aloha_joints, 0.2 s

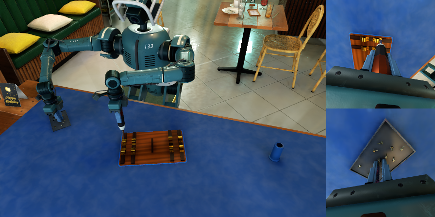R joints 96 65 -111 95 -85 73 108, 458 -364 776, -1 7 -100, -98 -18 0, 9. L joints 103 19 -95 83 -78 91 -13, 494 50 925, 0 0 -100, -97 -24 0, 30. Torso joints 283. Base. Camera 1201 518 1663, -72 -26 -64, -32 95 -3
[1.800, 0.327, -1.658, 1.440, -1.357, 1.587, -0.224, 0.28, 1.673, 1.132, -1.942, 1.654, -1.480, 1.268, 1.878, 0.08, 0.283, 0.000, 0.000, 0.000]

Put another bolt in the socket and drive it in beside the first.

[1.802, 0.327, -1.658, 1.441, -1.357, 1.588, -0.224, 0.00, 1.673, 1.132, -1.942, 1.654, -1.481, 1.268, 1.878, 0.09, 0.283, 0.000, 0.000, 0.000]
